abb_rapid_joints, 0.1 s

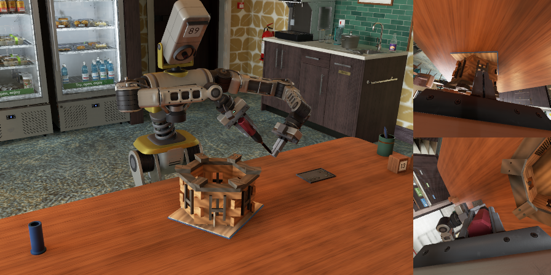R joints 100 24 -91 101 -86 48 -86, 458 86 297, 23 65 -72, -16 -71 -69, 30. L joints 67 67 -71 99 116 -66 117, 443 223 171, 5 -65 -76, 100 8 0, 2. Torso joints 394. Base. Camera 1688 -857 827, -80 49 -34, 52 85 1
T_ROB_R: MoveAbsJ [100.2,24.0,-90.8,101.0,-86.3,48.1,-85.8], vmax, fine, tool0;
T_ROB_R: g_MoveTo 29.6;
T_ROB_L: MoveAbsJ [66.6,67.3,-71.4,99.3,116.4,-66.3,117.1], vmax, fine, tool0;
T_ROB_L: g_MoveTo 1.6;
Set_torso [394.0];
Set_base [0.0,0.0,0.0];

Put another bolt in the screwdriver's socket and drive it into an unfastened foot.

T_ROB_R: MoveAbsJ [100.2,24.1,-90.7,101.1,-86.3,48.0,-85.8], vmax, fine, tool0;
T_ROB_R: g_MoveTo 0.0;
T_ROB_L: MoveAbsJ [66.8,67.1,-71.3,99.5,116.3,-66.3,117.6], vmax, fine, tool0;
T_ROB_L: g_MoveTo 0.0;
